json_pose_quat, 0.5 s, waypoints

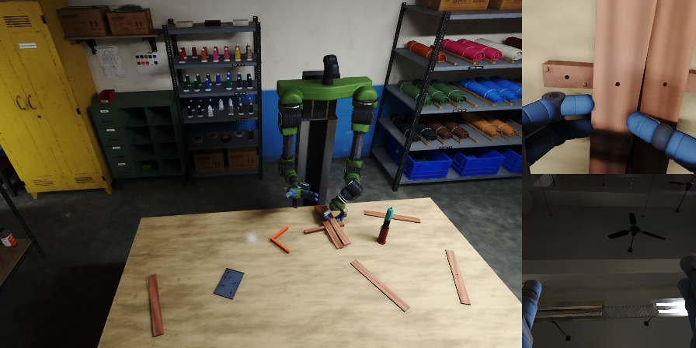R 590 -242 1049, 88 7 46, -1 99 -13, 126, tips 0 -75 146, 12 74 147, -12 74 147. L 503 -27 785, 2 -11 -99, 16 -98 12, 26, tips 0 23 127, 12 -20 130, -12 -20 130. Base. Camera 1740 -533 2000, -82 7 -57, 9 100 -1
{"right": {"position": [0.590, -0.242, 1.049], "rotation": [0.855, -0.059, 0.515, -0.029], "gripper": 0.126, "thumb": [0.000, -0.075, 0.146], "index": [0.012, 0.074, 0.147], "middle": [-0.012, 0.074, 0.147]}, "left": {"position": [0.503, -0.027, 0.785], "rotation": [0.058, 0.995, 0.079, 0.007], "gripper": 0.026, "thumb": [0.000, 0.023, 0.127], "index": [0.012, -0.020, 0.130], "middle": [-0.012, -0.020, 0.130]}, "base": [0.000, 0.000, 0.000]}

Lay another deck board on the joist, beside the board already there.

{"right": {"rotation": [0.855, -0.060, 0.514, -0.027]}, "left": {"position": [0.503, -0.027, 0.781], "rotation": [0.058, 0.995, 0.078, 0.007], "gripper": 0.012, "thumb": [0.000, 0.008, 0.118], "index": [0.012, -0.008, 0.124], "middle": [-0.012, -0.010, 0.127]}, "base": [0.000, -0.001, 0.000]}
